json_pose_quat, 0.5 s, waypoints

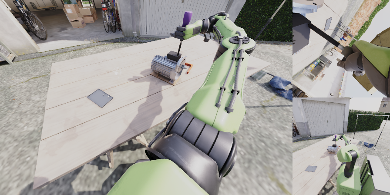R 419 -649 301, 99 4 -12, -5 99 -14, 0, tips 22 60 119, 15 63 124, 6 39 72, -9 34 64. Base. Head -48 50. Camera 102 -58 491, 43 -48 -77, -74 -67 0
{"arm": {"position": [0.419, -0.649, 0.301], "rotation": [0.664, -0.067, 0.744, -0.035], "gripper": 0.000, "thumb": [0.022, 0.060, 0.119], "index": [0.015, 0.063, 0.124], "middle": [0.006, 0.039, 0.072], "ring": [-0.009, 0.034, 0.064]}, "base": [0.000, 0.000, 0.000], "head": [-0.838, 0.871]}

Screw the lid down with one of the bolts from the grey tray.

{"arm": {"position": [0.420, -0.650, 0.295], "thumb": [0.020, 0.081, 0.106], "index": [0.021, 0.033, 0.110], "middle": [0.007, 0.039, 0.068], "ring": [-0.009, 0.037, 0.061]}, "head": [-0.836, 0.872]}
